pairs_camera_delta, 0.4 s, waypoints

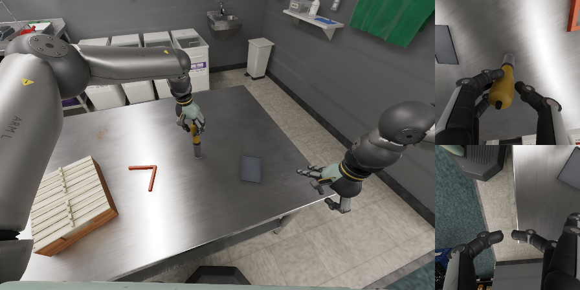R 331 163 534, 0 66 75, -29 -72 63, 12, tips 0 -16 129, 23 101 131, 0 14 131, -23 103 129. L -107 -67 743, 9 63 77, -98 -10 20, 37, tips 0 22 144, 23 -15 144, 0 -33 146, -23 -17 145. Base. Camera 701, 0 -66 -75

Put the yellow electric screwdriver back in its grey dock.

R: position x=+0 y=+0 z=+0 rotation rx=+0.0 ry=+0.0 rz=+0.0 grip=+1 thumb thumb_x=+0 thumb_y=+0 thumb_z=+0 index index_x=+0 index_y=+2 index_z=-2 middle middle_x=+0 middle_y=+0 middle_z=+0 ring ring_x=+0 ring_y=+0 ring_z=+1 | L: position x=+0 y=+0 z=+0 rotation rx=-0.1 ry=+0.0 rz=+0.0 grip=+15 thumb thumb_x=+0 thumb_y=+9 thumb_z=+0 index index_x=+0 index_y=-17 index_z=+2 middle middle_x=+0 middle_y=-5 middle_z=+1 ring ring_x=+0 ring_y=-15 ring_z=+1 | base forward=+0 left=+0 turn_left=+0.0
